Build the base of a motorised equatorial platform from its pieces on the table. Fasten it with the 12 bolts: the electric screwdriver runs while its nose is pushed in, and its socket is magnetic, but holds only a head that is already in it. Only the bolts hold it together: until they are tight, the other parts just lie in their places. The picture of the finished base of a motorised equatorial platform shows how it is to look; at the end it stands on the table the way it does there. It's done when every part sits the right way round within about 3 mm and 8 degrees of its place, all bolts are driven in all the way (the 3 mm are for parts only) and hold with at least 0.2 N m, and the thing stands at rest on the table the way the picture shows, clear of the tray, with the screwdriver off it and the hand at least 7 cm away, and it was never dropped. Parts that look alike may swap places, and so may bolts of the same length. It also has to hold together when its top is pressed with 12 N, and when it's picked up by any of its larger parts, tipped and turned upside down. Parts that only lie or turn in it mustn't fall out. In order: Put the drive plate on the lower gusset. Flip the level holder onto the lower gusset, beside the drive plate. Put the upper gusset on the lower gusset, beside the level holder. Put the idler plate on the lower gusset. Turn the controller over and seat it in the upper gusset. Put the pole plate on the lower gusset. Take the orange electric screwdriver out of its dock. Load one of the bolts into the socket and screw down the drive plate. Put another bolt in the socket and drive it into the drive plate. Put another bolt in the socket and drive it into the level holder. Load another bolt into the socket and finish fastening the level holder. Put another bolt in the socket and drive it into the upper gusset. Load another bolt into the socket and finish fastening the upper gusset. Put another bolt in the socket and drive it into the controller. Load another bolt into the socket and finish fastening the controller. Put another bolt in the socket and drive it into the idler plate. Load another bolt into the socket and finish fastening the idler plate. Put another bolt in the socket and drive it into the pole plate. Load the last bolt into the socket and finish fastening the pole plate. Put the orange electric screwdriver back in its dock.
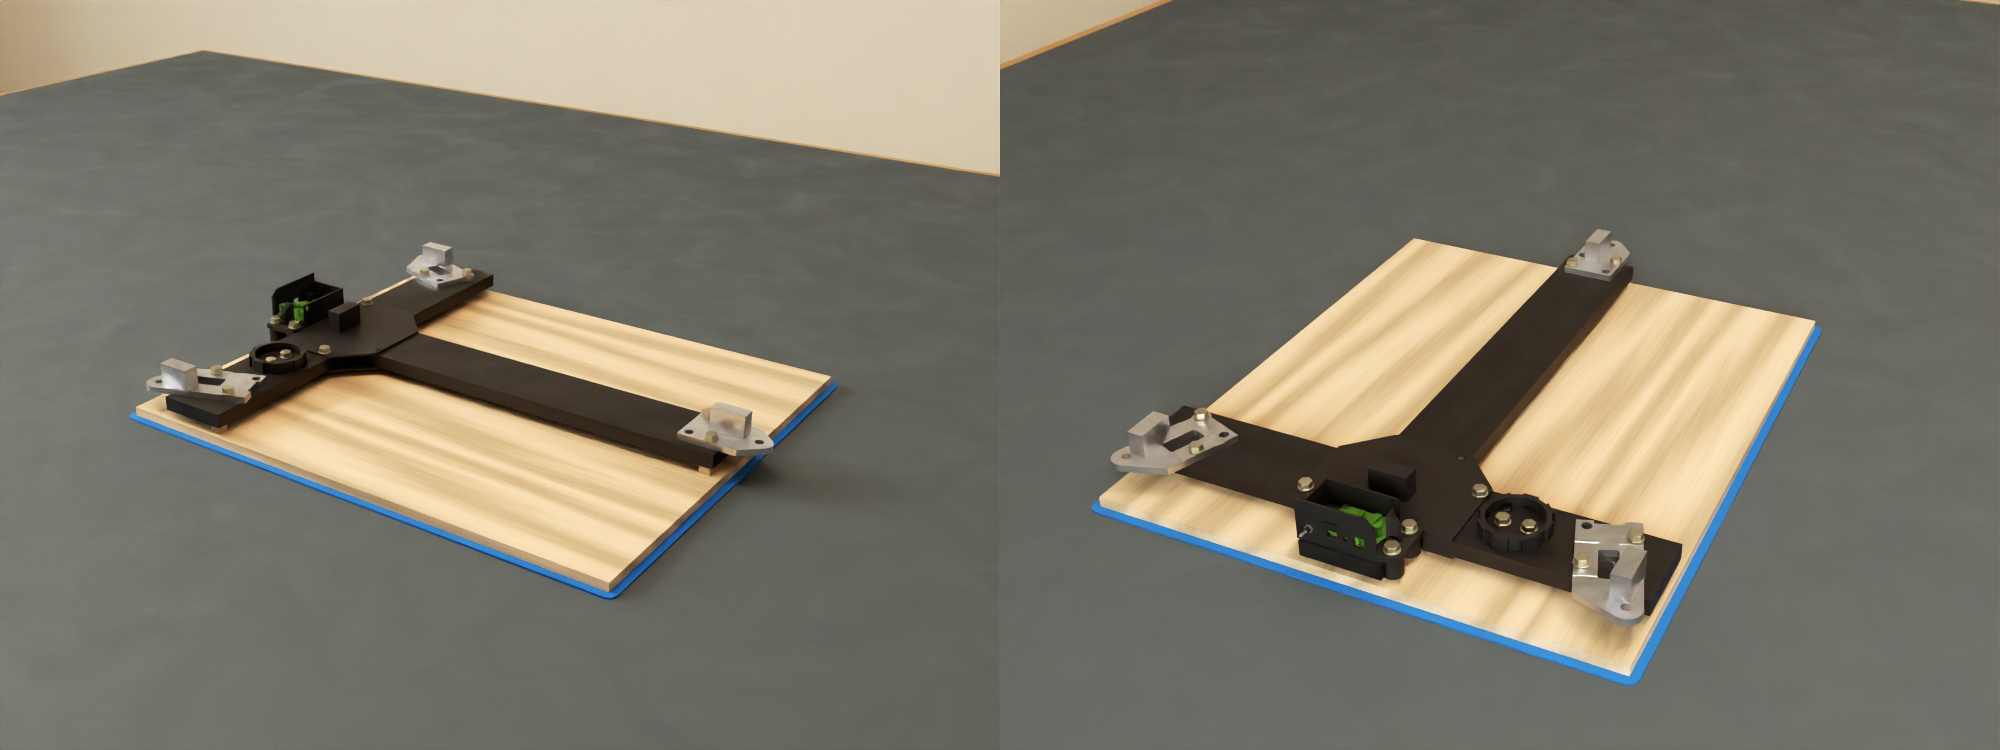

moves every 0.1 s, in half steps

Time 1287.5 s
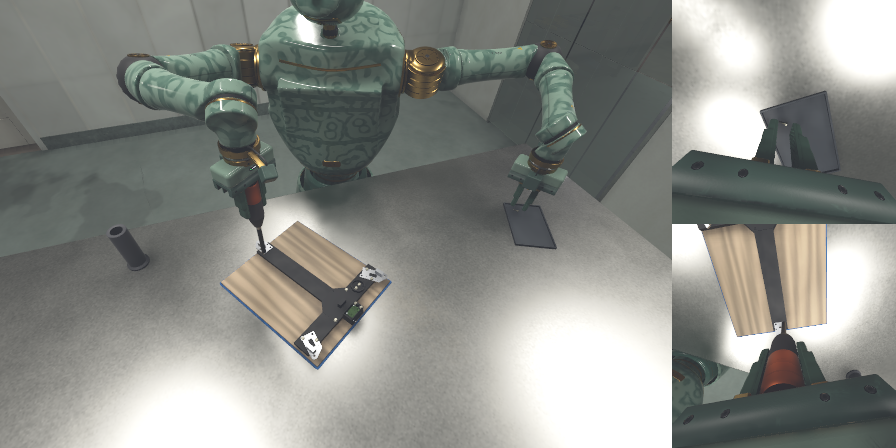C547 R459622373498600500443499418035e403576418 L621657412500600501579501439018e634591483

hold
hold
hold
R502508499
hold
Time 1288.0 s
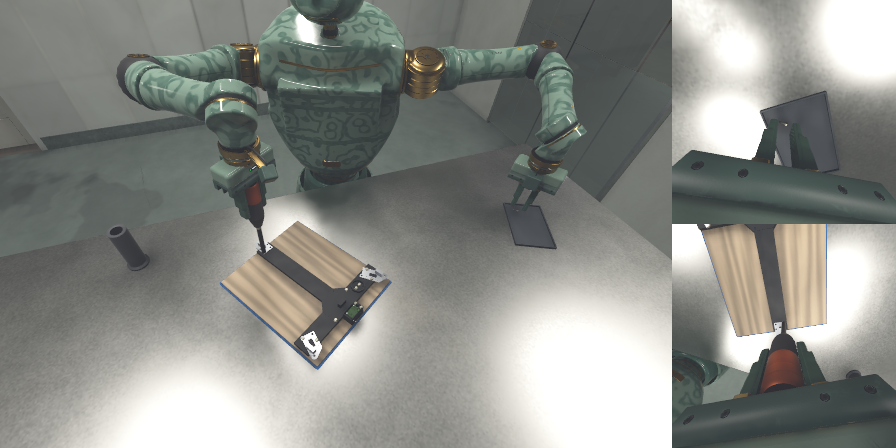C547 R459622373498600500443499418035e403576418 L621657412500600501579501439018e634591483

hold
hold
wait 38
R500506500 L500498500
R500494500 L500488500
R501476502 L500474500500498500500
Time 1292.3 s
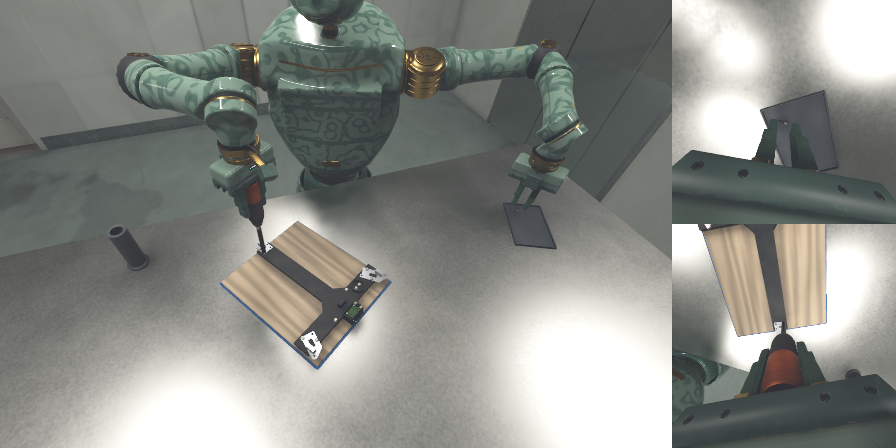C547 R459621373498600500443499418035e404576418 L622655412500600501579501439018e634591483

R501458504499502496500 L501466502500486500500
R502436508498502494500 L501466504500472500504
R510442520502510485500 L501478502500456500500
R521460534507518473500 L500492500500442500500
R531474546512526461500 L498498501500436500500
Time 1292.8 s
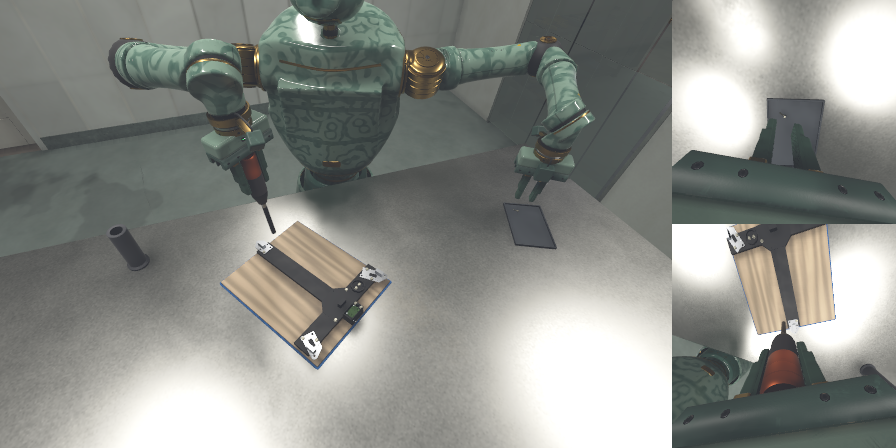C547 R463609378514599502435511424035e401570421 L622649413500600500596501474022e634589484

R535480555514532451500 L499498502500436500500
R537484560515532448500 L499498502500434500500
R534486559516530450500 L499500502500434500503e500500500
R528488544512524461500 L499500502500436500500
R518492530507518473500 L498500501500434500496
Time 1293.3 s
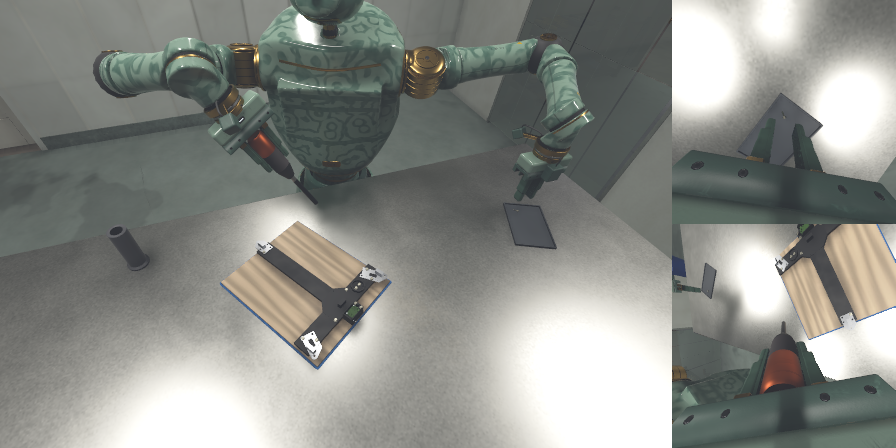C547 R472605392554584504430547446035e385578429 L621649414499600500593501536022e634587484

R509496516504510484500 L500500500502434499500
L500500500500436500500
R501498502 L498500501500434500500
L499500502500434500500
L499500502500434500500e498498501
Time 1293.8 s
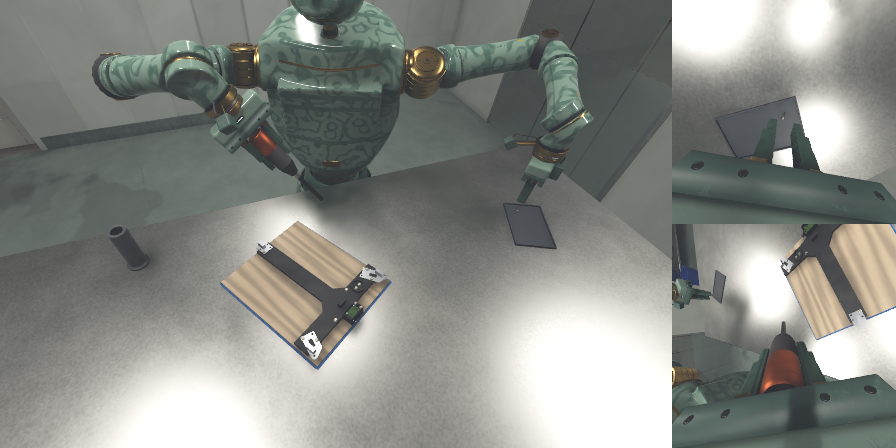C547 R472605393558582503431551449035e383581431 L620649414499600500553500585021e633585483

L499500502500436500504
L500500500500436500500
L501498502500434500497
L499498502500434500500
L499500502500434500500
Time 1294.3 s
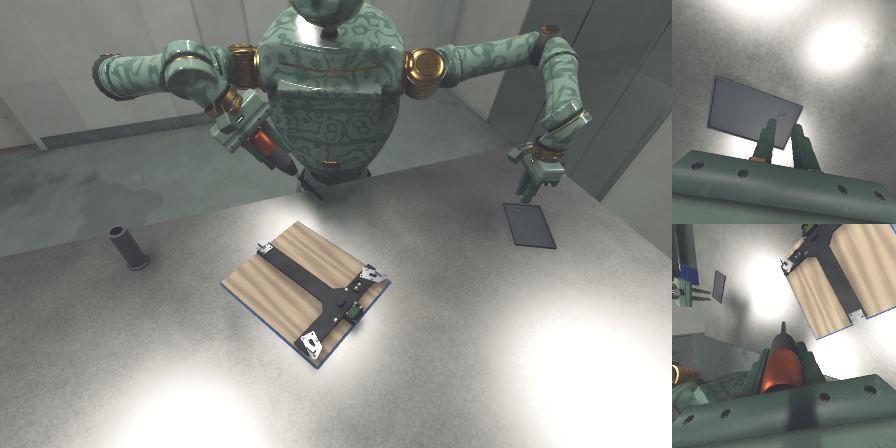C547 R472605393558582503431551449035e383581430 L619650414499600500493500600022e633582483

L501500502500434500500e499496498
L501500502500436500500
L501500502500436500500
L499500502500434500500
L498500501500434500500
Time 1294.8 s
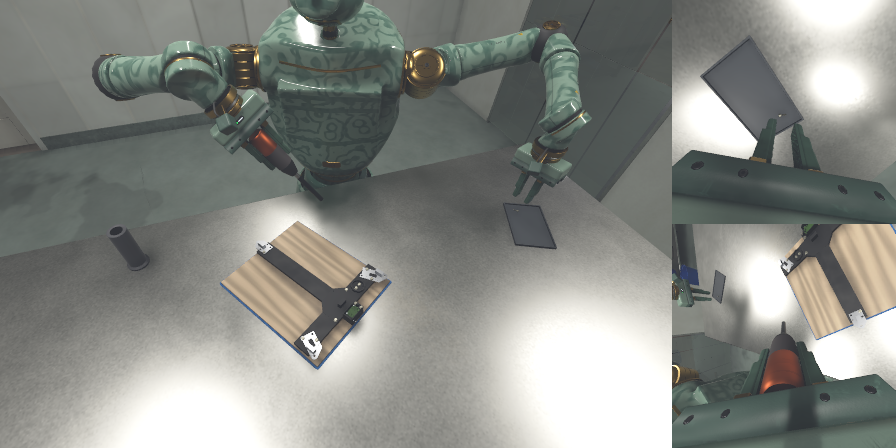C547 R472605393558582503431551449035e383581431 L618650413500600499435500576022e632580483

L498500501500436500500e499496496
L498500501500434500500
L501500502500434500500
L501500504500434500500
L499500504500436500500
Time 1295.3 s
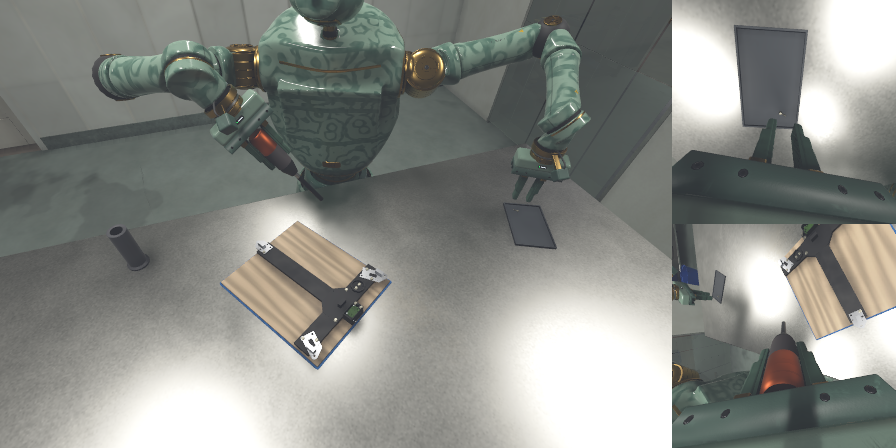C547 R472605393558582503431551449035e383581431 L618650413500600500403500523022e632577482

L499500502500436500500e498492499
L499500502500434500500
L499500502500434500500
L499498502498436501500
L499498502498436501500e496486499
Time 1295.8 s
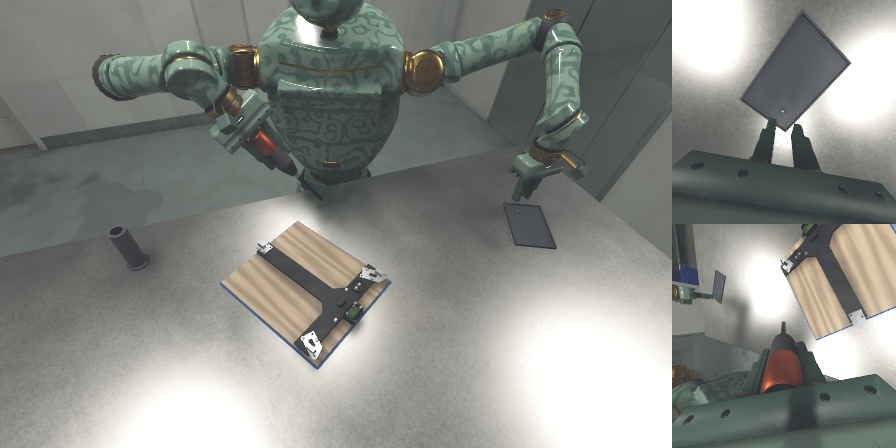C547 R472605393558582503431551449035e383581430 L618650412501600500408500461022e630573481

L499500502500434500500
L501506502500436500500
L500514500500442500500
L500524500498460501500
L500532500498482501500
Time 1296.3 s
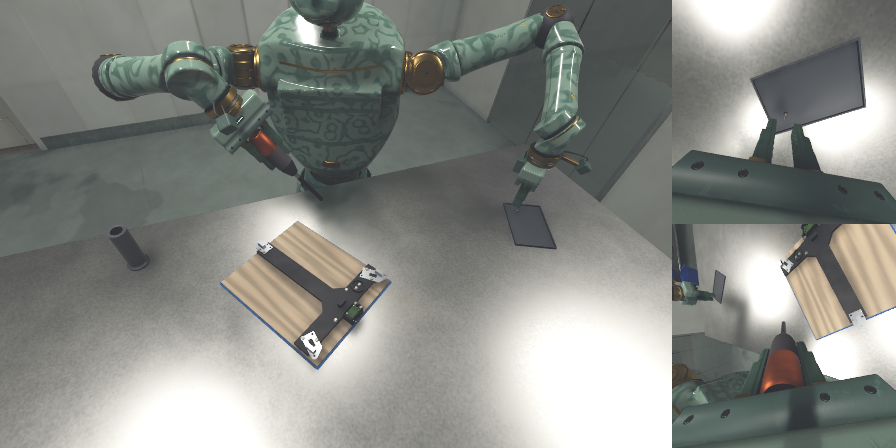C547 R472605393558582503431551449035e383581431 L619655412501600500437500422022e630570479

L501522502500494500500
hold
L501500502
Le503508503
hold
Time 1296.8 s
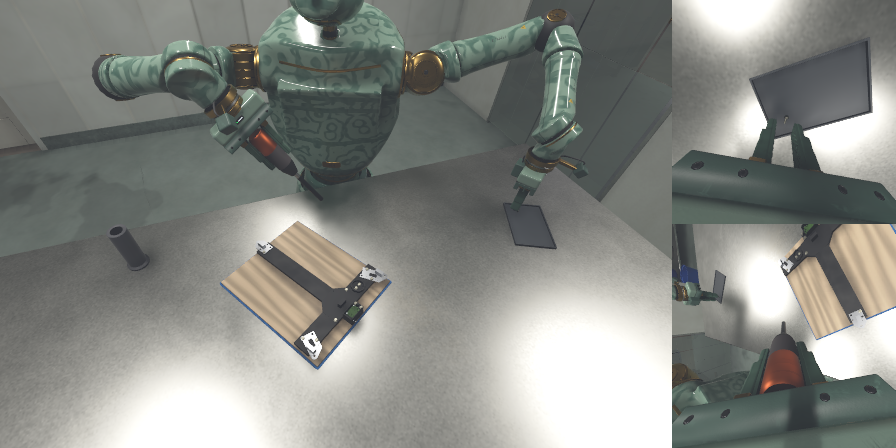C547 R472605393558582503431551449035e383581431 L619657412501600500438500421022e630572479

hold
hold
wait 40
L500498500500500500487
L498500501
L499502502
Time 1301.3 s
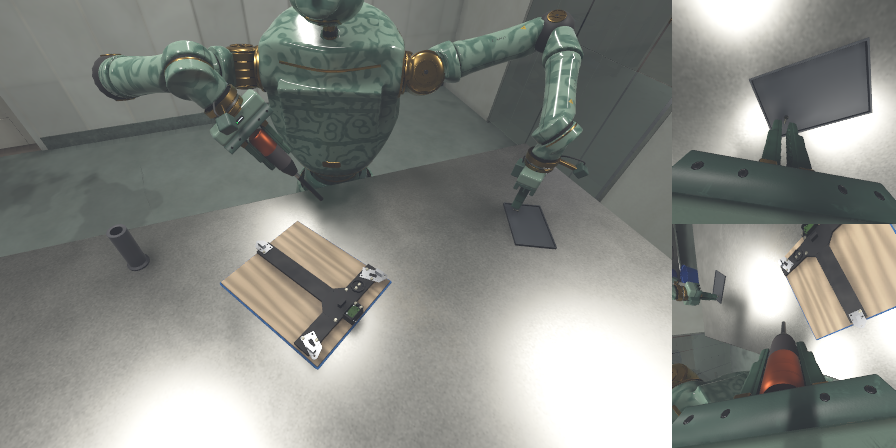C547 R472605393558582503431551449035e383581431 L619657412501600500438501421008e630572479

L497504503
L496504501
L496506501500502500500
L499506502
L499506502
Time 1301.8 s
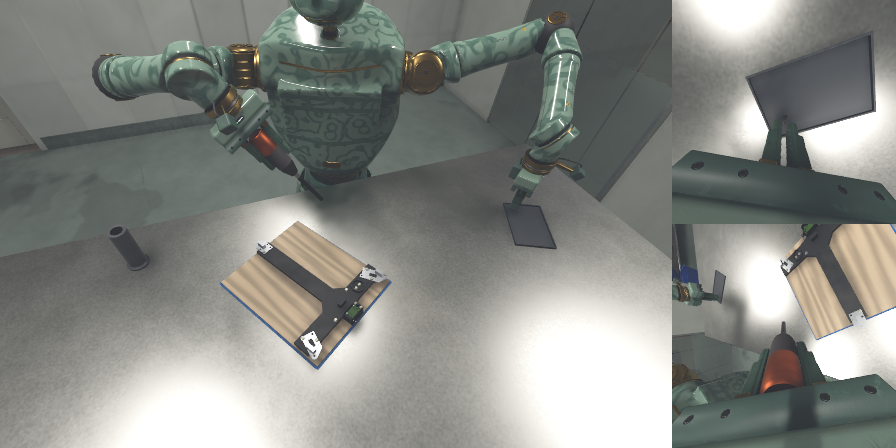C547 R472605393558582503431551449035e383581431 L618659412501600500438501422008e631573478

L499506502
L499508502
L499512502
L499510502
hold
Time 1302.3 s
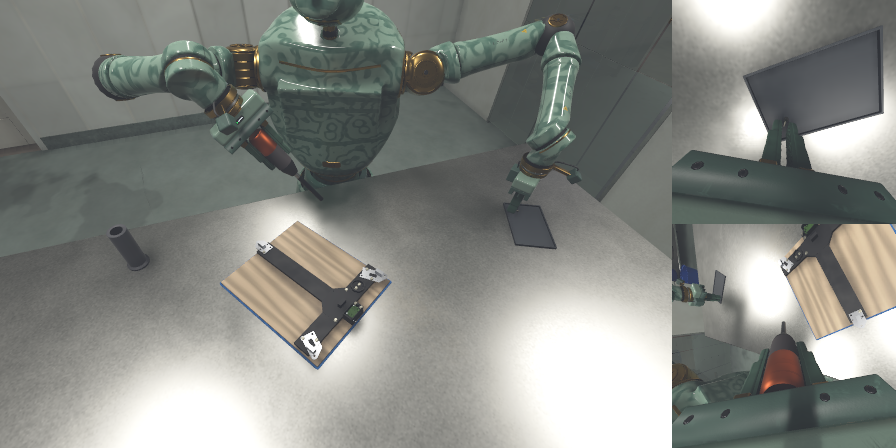C547 R472605393558582503431551449035e383581431 L617661412501600500438500422008e631574477

L501500502500500500492
hold
hold
hold
hold
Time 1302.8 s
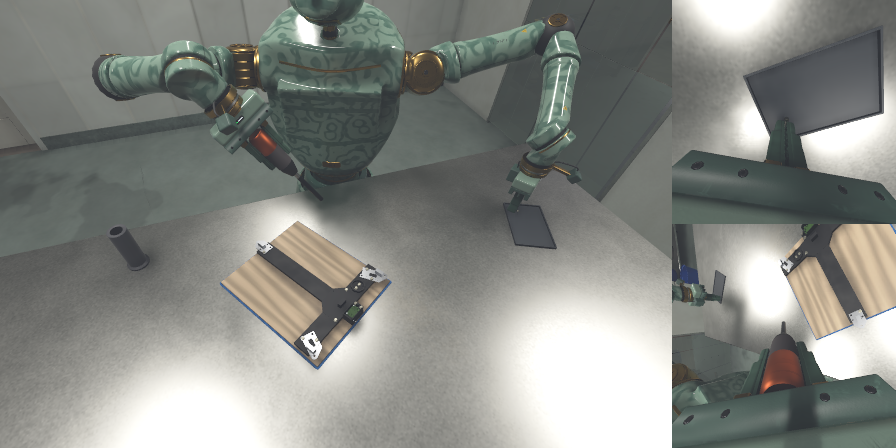C547 R472605393558582503431551449035e383581431 L618661412501600500438500422002e631574478

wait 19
L498496501
L498484501499502502500
L492468500499504502500
L470460496498510507500
L446460492496518516500
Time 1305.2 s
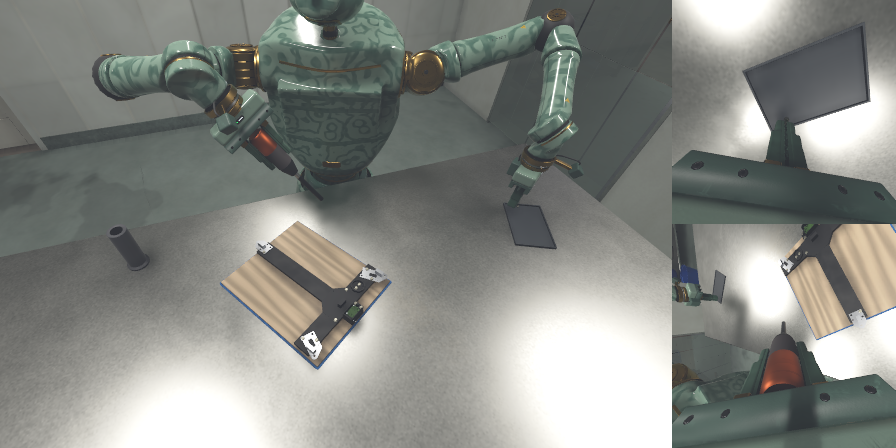C547 R472605393558582503431551449035e383581431 L614656412498600499435498424002e630572479

L422468488494528522500
L407476486491534527500e509528495
L401480485491536529500
L403478487491536527500
L401478485489536528500
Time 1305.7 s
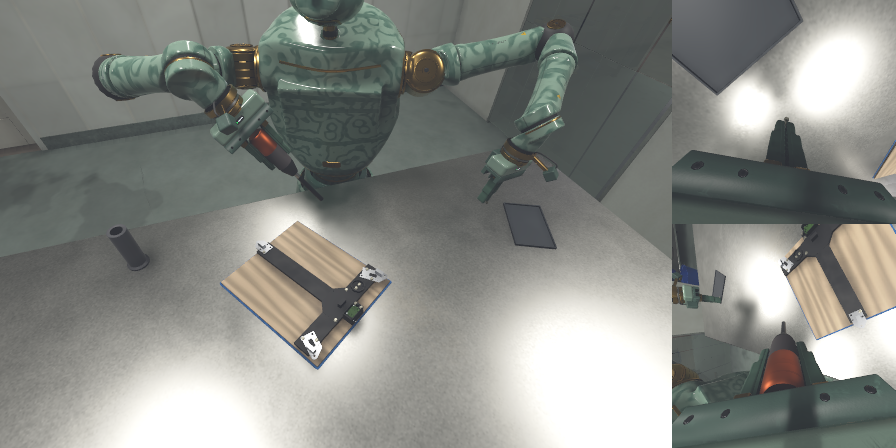C547 R472605393558582503431551449035e383581431 L589648408474596496418476449002e632578477

L396478484487538528500
L397478486484540525500
L400478490481542522500
L400476490477544521500
L401478485474544519500
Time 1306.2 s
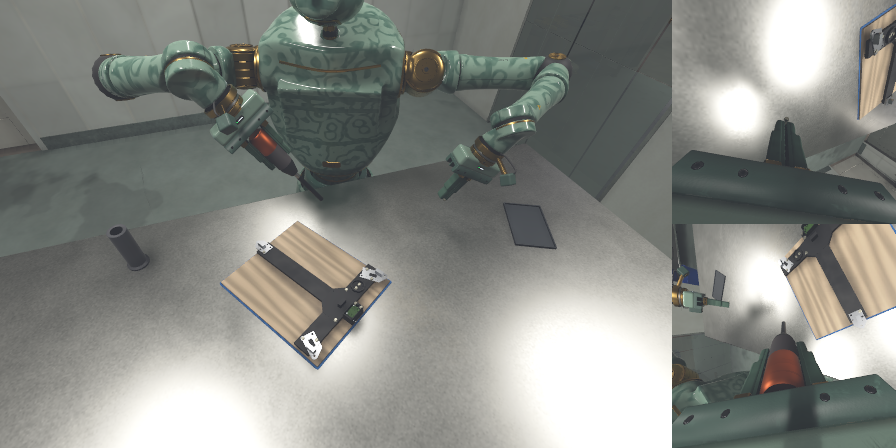C547 R472605393558582503431551449035e383581431 L561642405452588496413452489002e634595465

L401486485471546516500
L399492488469548515500e473578429
L399494488464550512500
L404494489461550510500
L408496488461548508500
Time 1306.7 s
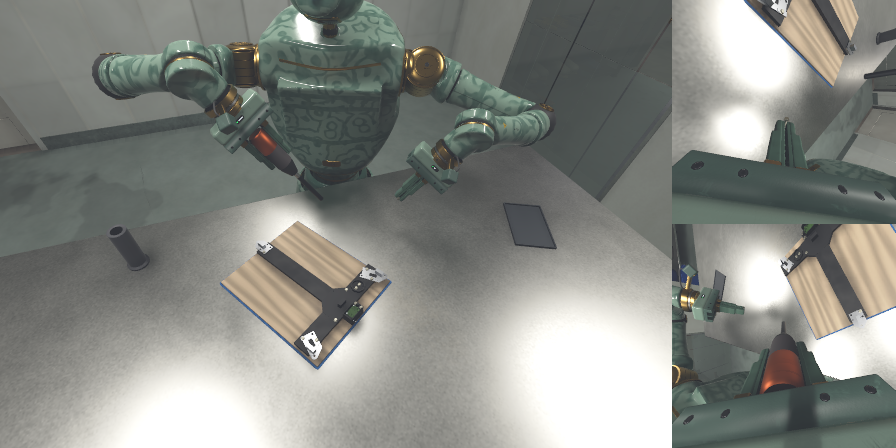C547 R472605393558582503431551449035e383580431 L533639402439579496428447545002e624617444

L411498486458548505500
L414500488455550504500
L415500492457550503500e430552438
L417500491457550503500
L420500488457548503500
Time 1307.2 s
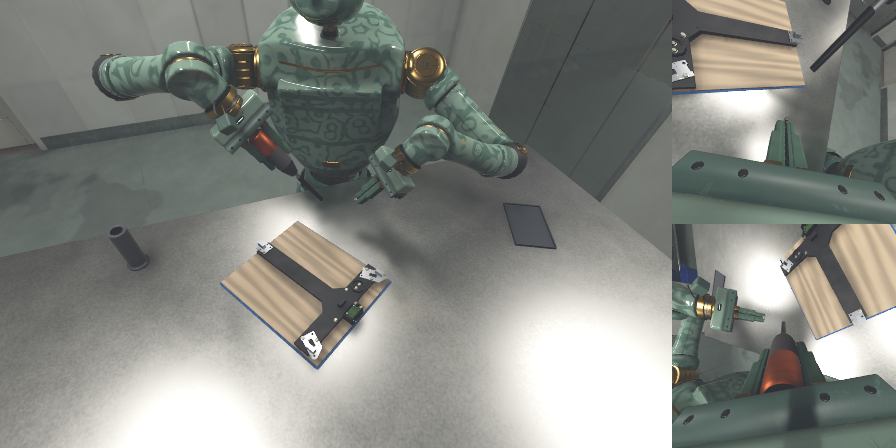C547 R472605393558582503431551449035e383581431 L509639399434575496463473589002e606632426

L425498491459544503500
L434496493465536501500
L453496494475526500500e449518479
L470500496486518502500
L487500499492508502500
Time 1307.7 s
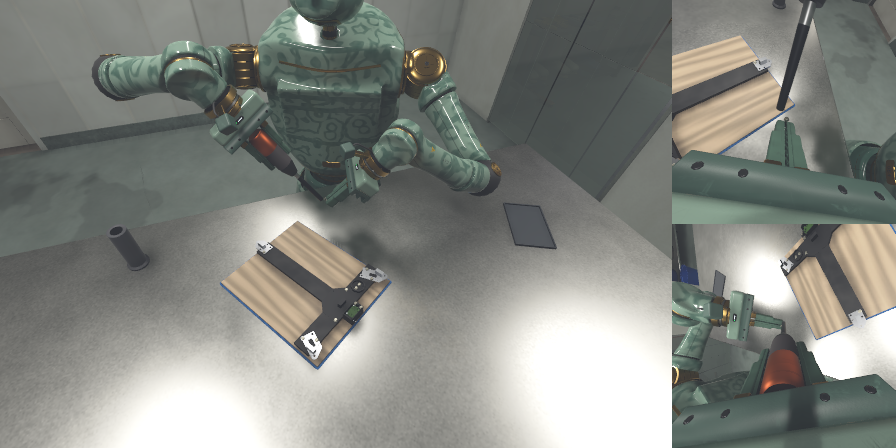C547 R472605393558582503431551449035e383581431 L494639397432573496494499600002e590637418

hold
hold
hold
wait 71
R501498504
R500498508
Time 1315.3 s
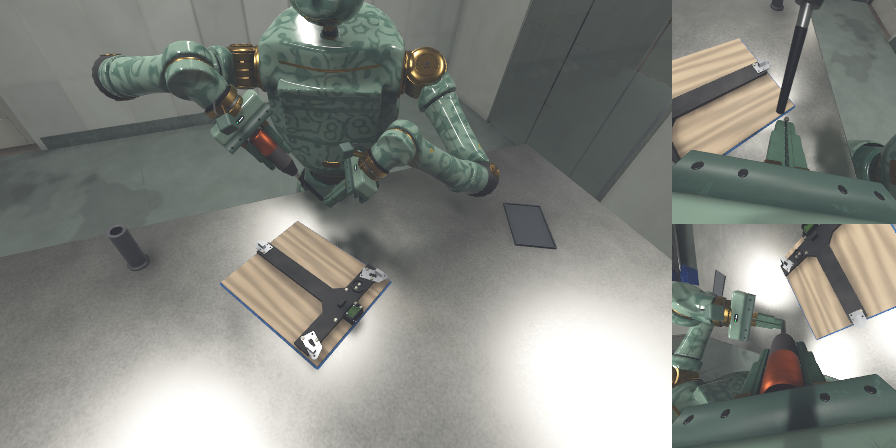C547 R472605393558582503431551449035e383581431 L494639397431573496494500600002e590638418

R499500513
R499502513
R503504510
R506504507
R505504505 L501496502
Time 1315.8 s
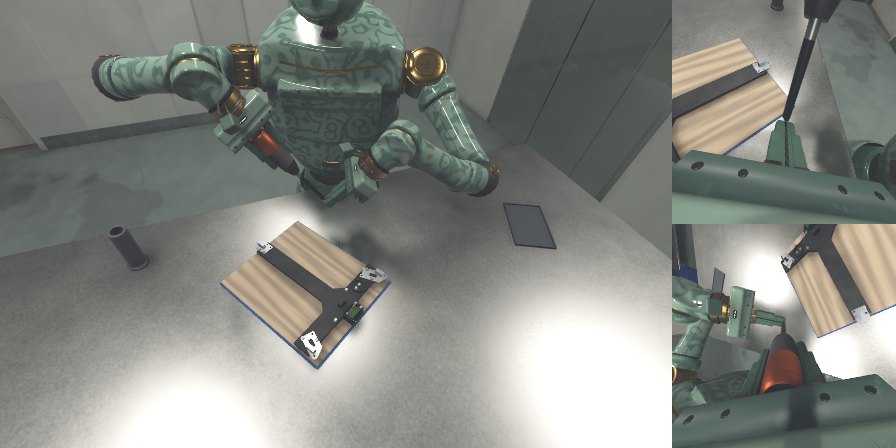C547 R473607395558582503431551449035e382581431 L494639397431573496494500600002e590638418

R502504506
R502502506
R505500503
R506498500
R506500498
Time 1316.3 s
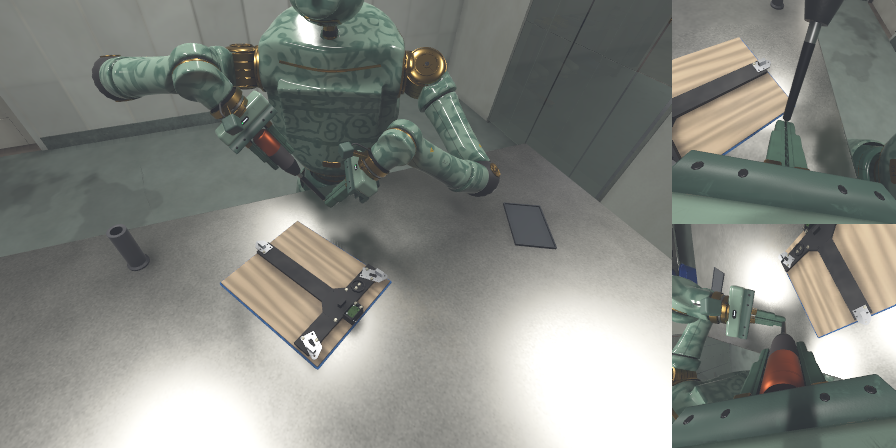C547 R474607396557582503431551449035e382581431 L494639397432573496494500600002e590637418

R501502498
R498502501
R499502502
R500502506
R502500506496494501500
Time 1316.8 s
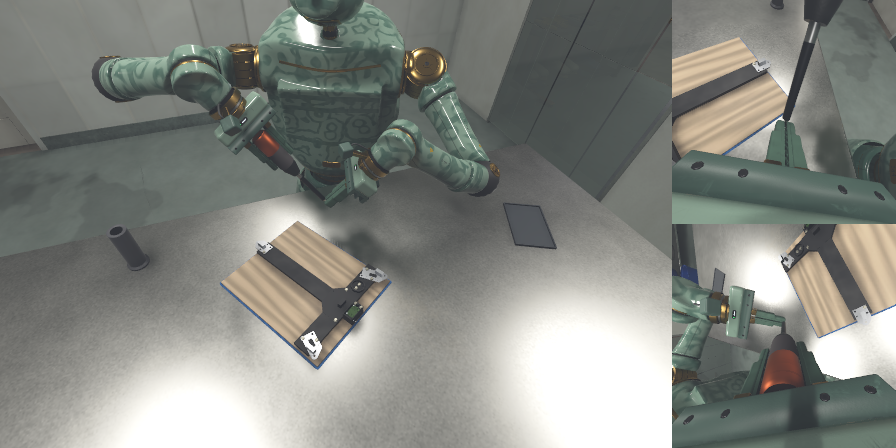C547 R473607396558581503431551449035e381582431 L494639397432573496494500600002e590637418

R502500501488482501500
R504500499479468499500
R504500499466452497500e504514493
R502500499460444496500
R502500499457442495500
